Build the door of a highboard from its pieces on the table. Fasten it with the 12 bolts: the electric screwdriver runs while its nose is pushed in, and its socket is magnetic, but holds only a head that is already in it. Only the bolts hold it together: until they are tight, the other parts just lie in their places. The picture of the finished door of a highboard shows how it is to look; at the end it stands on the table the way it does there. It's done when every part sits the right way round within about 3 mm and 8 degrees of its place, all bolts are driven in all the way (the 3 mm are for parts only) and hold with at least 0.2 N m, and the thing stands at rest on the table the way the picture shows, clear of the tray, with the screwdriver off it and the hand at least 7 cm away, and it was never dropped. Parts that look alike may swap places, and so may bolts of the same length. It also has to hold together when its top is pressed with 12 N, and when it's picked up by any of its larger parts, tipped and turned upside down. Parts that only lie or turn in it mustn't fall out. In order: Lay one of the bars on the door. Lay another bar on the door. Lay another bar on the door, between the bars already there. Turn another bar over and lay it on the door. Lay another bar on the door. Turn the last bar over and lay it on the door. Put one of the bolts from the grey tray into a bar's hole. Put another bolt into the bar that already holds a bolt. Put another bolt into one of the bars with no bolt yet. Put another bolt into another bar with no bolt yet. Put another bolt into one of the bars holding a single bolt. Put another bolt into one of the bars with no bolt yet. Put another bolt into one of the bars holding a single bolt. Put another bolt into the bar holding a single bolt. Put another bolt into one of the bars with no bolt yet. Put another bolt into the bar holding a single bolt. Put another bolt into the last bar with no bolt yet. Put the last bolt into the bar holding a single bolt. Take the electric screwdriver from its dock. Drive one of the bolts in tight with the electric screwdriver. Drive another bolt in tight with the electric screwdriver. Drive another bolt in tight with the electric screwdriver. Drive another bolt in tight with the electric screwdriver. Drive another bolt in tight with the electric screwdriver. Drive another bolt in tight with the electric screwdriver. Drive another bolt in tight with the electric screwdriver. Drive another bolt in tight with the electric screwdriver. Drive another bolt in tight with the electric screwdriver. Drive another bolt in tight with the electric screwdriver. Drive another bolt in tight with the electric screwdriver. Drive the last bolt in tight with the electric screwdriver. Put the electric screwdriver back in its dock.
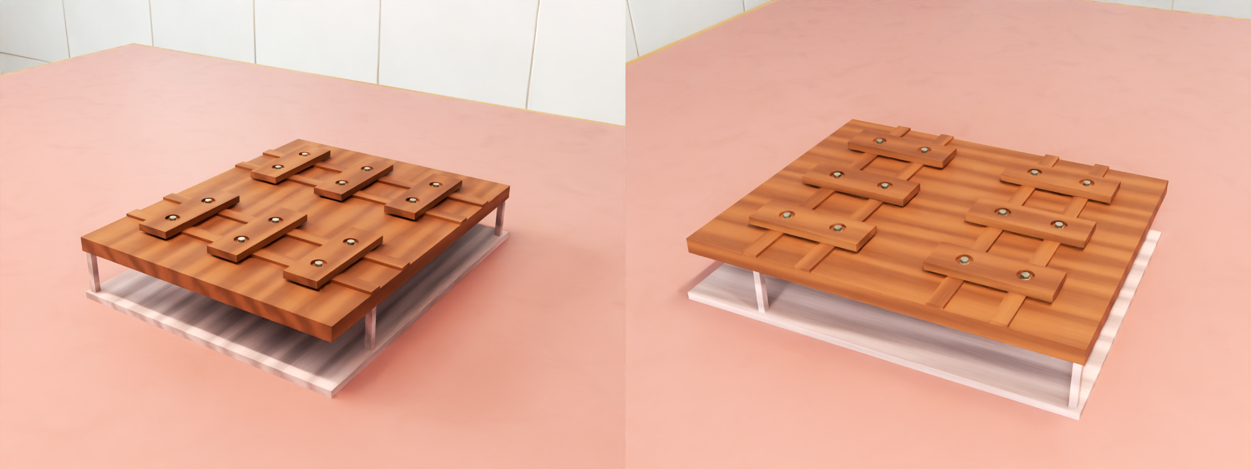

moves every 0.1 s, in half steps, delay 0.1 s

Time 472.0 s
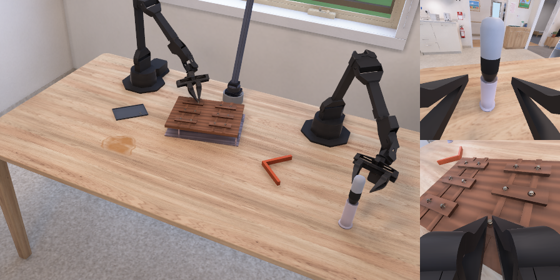C536 R499754670528568432404515475006 L641736512442527423420498560062

hold
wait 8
R500502498500500500514
R500502498500500500505
R497502497500502500500
hold
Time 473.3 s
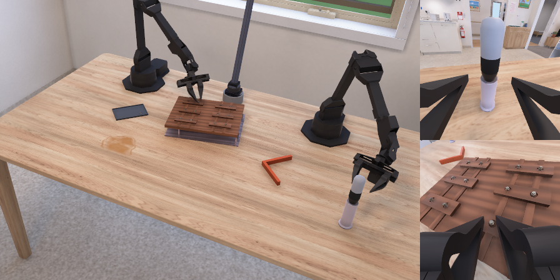C536 R499754670529568432405515474012 L641736512442527423420498560062

R497498497
R501486496499502496500
R505472495497502495500
R505462493496504493500
R502454489498506490500
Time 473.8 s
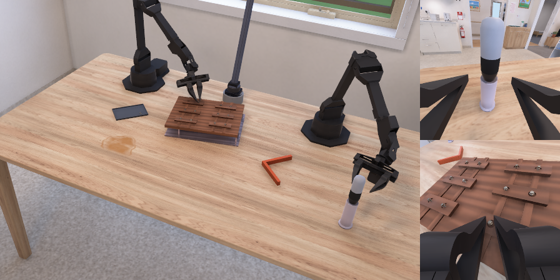C536 R499754670528568432404515475011 L641736512442527423420498560062

R497446486501512487500
R488444482505522485500
R476446477510534481500
R465448473514544479500
R455452471517552476500
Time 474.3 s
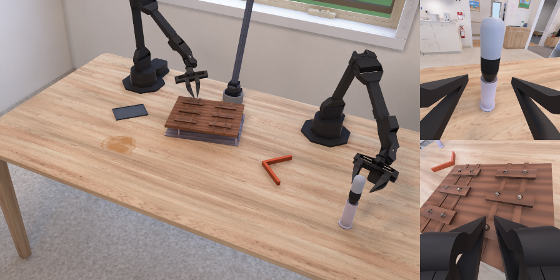C536 R495749669524570433403520487011 L641736512442527423420498560062

R449456472521556473500
R447464473520558471500
R449468474520558471500
R447470475520558469500
R448472477518560469505
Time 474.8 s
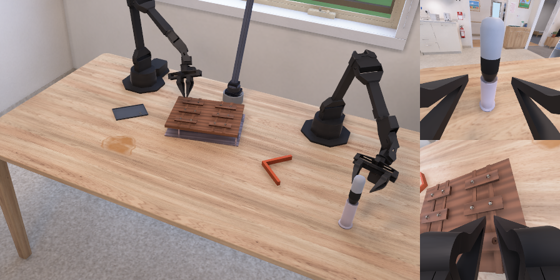C536 R484746665509578438409532527011 L641736512442527423420498560062

R446474477517562468500
R448478479517562468500
R448480479515560468497
R449484481514558468500
R448490485514558468500
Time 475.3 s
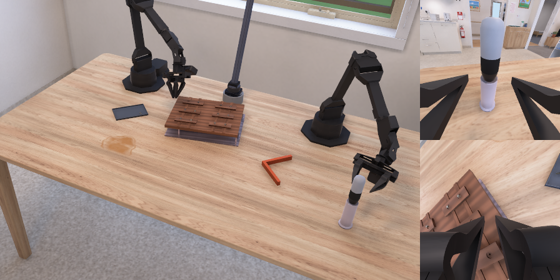C536 R473746663500586449435539565013 L641736512442527423420498560062

R445498492514560468500
R448502495514560468500
R450504497512558469500
R451508499512558469500
R448508497511558467500
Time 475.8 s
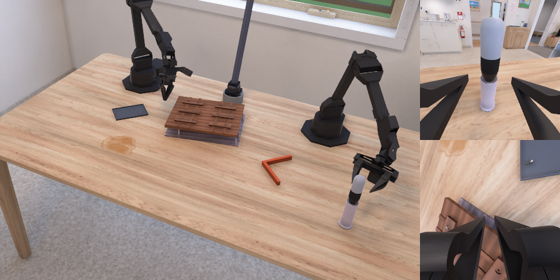C536 R462749662499592460474539588013 L641736512442527423420498560062

R446508497509558467500
R446508497509558467500
R447508499507560466500
R449508501507560466500
R447510503504562464500
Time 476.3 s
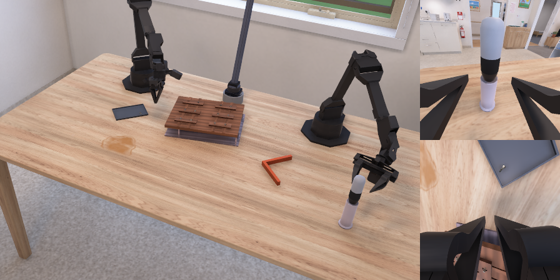C536 R452753662505595468518531593013 L641736512442527423420498560062

R449512503504562464500
R452510504503560467500
R454508504503558467500
R454508506501556467500
R452508506499558466500
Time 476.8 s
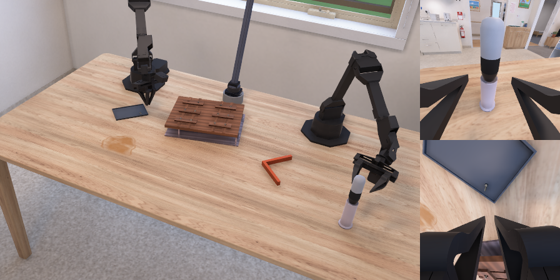C536 R443757664513594470559517579013 L641736512442527423420498560062

R454514506499554467500
R459518507500550471500
R464522506499540478500
R471526506500532484500
R477528505500520490500
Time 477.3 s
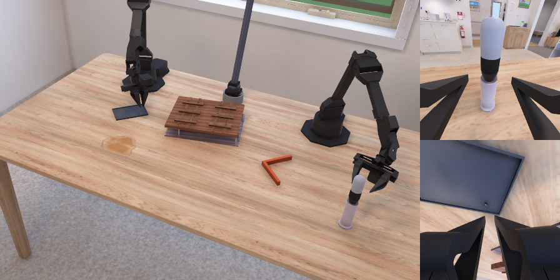C536 R435761665520592465582504557013 L641736512442527423420498560062

R482524502
R488518501500506498500
R492514500
R496508499
hold
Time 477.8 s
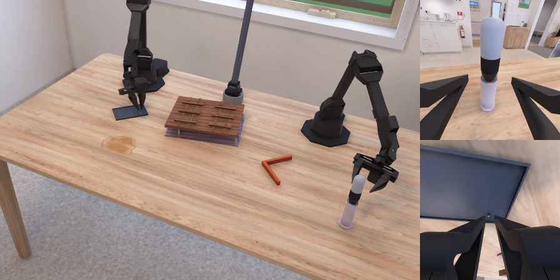C536 R432766666521591464586500550013 L641736512442527423420498560062

hold
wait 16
R495502497
R495508497
R495514497
R495518497
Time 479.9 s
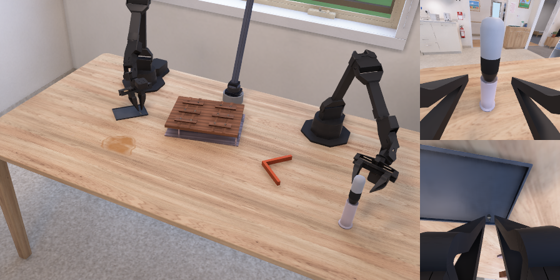C536 R432767666521591464587500550013 L641736512442527423420498560062

R494516499
hold
hold
R496500499
hold
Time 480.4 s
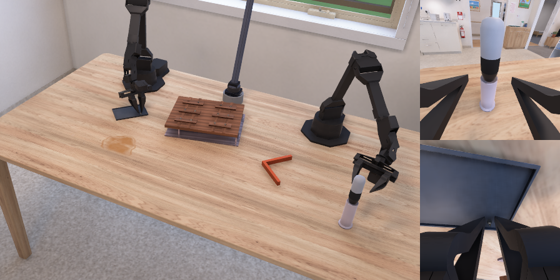C536 R432769666521591464587500550013 L641736512442527423420498560062

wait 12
R496500499500502500487
hold
hold
hold
hold
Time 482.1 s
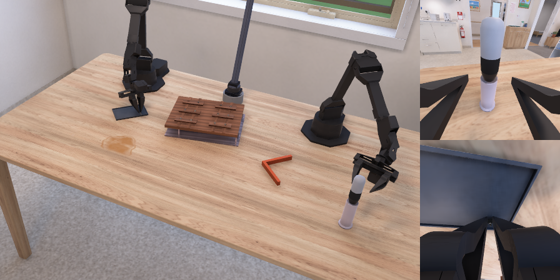C536 R432769666521591464587500550006 L641736512442527423420498560062

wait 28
R499494496498500500500
R498484490496500499500
R501474487494500499500
R503466487494498501500
R506456482493492504500
R514452481492484508500
R524450478491472514500
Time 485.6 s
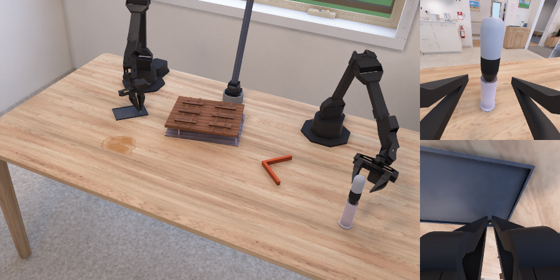C536 R432767666521591465587500550006 L641736512442527423420498560062

R532450479492462520500
R538454477493452524500
R540462479494446528500
R543466480492440530500
R545468482491438533500
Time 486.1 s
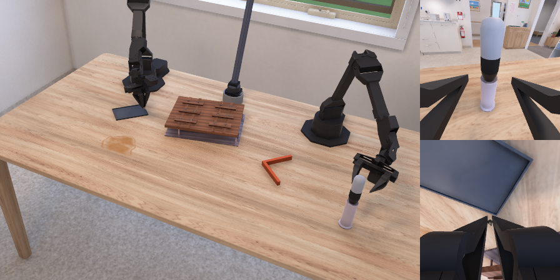C536 R438761665517594469568511573006 L641736512442527423420498560062

R545470482489438533500
R545470482488438531500
R545470482486440532500
R547468481486440532500
R550468485486438532500
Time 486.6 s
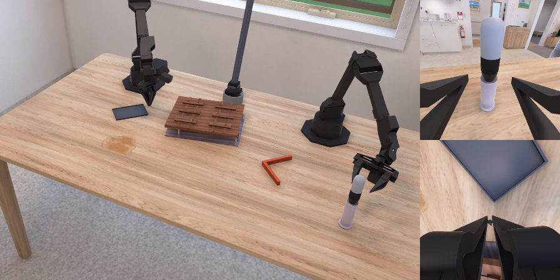C536 R446758664509595471529525592006 L641736512442527423420498560062

R553468488484436530500
R551466491484438530500
R554464492482442529500
R555460490479442527500
R555456490477440527500
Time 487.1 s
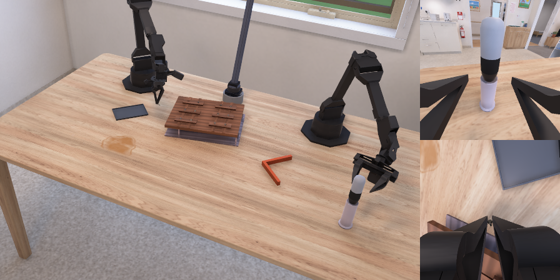C536 R454755664502594467488533594006 L641736512442527423420498560062

R555454488477440526500
R555456490477442526500
R556462492477442524500
R555466498475440526500
R554468503475438526500
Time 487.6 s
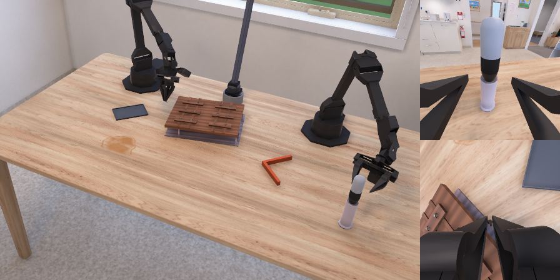C536 R464751664499590457443535575006 L641736512442527423420498560062

R555468508473438526500
R552470511475440526500
R552470511475442524500
R552472511472442522500
R552476511472442522500
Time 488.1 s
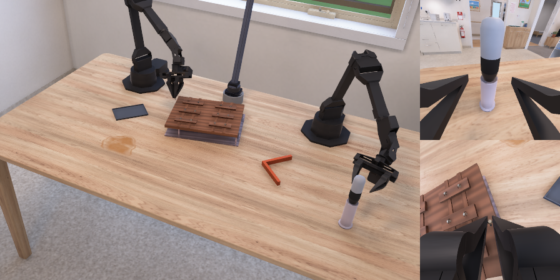C536 R474747666502583444414530541006 L641736512442527423420498560062

R554484513470440523500
R554490515472440522500
R551496517474444522500
R545500517476450520500
R536508517479460515500
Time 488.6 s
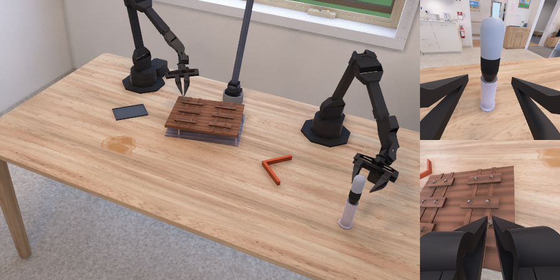C536 R483746668514573433402519500006 L641736512442527423420498560062

R529514518484470512500
R520518516489480506500
R513520513
R508518508
R506514507498496502500
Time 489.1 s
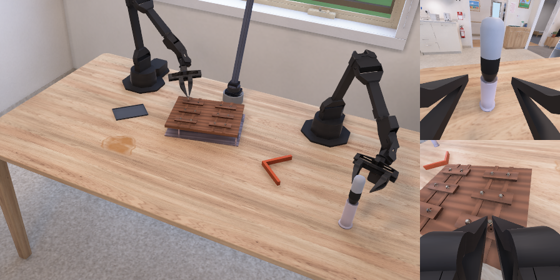C536 R487749671520569430402512484006 L641736512442527423420498560062

hold
hold
hold
R502498502
hold
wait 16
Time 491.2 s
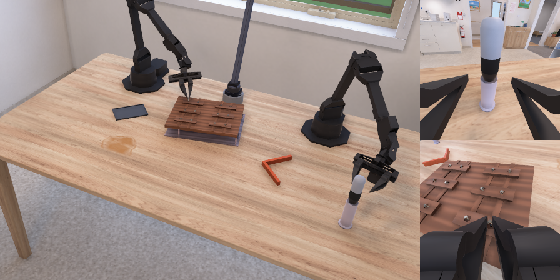C536 R488752672520569430402511483006 L641736512442527423420498560062

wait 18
R502500500
R500506498
R499510496
R497508495
R497504495
R500502500
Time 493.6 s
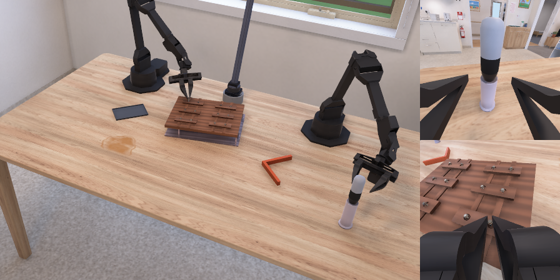C536 R488753672520569430402511482006 L641736512442527423420498560062

R503500505
hold
R502498502
R499496496
R496496493
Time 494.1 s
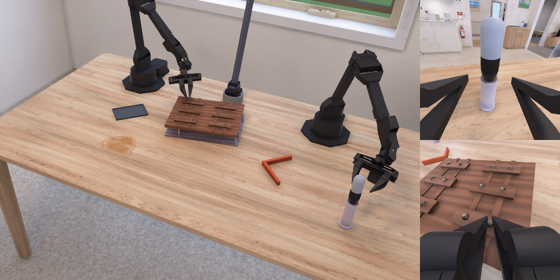C536 R488753672520569430402511483006 L641736512442527423420498560062

hold
R497498497
R500498502
R501498506
hold
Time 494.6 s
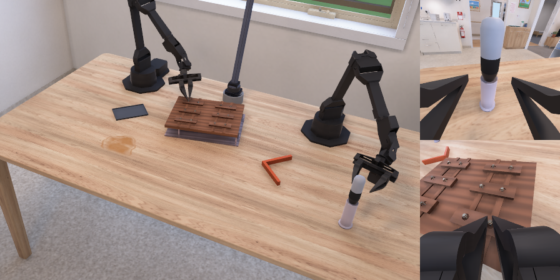C536 R488754672520569430402511482006 L641736512442527423420498560062

R500500500
R497502495
R496502491
hold
R496500493
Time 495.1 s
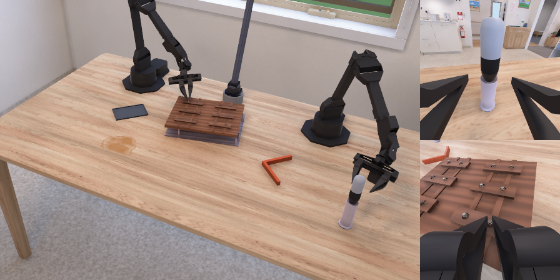C536 R488754672520569430402511482006 L641736512442527423420498560062

R499500496
R500500498
hold
hold
hold
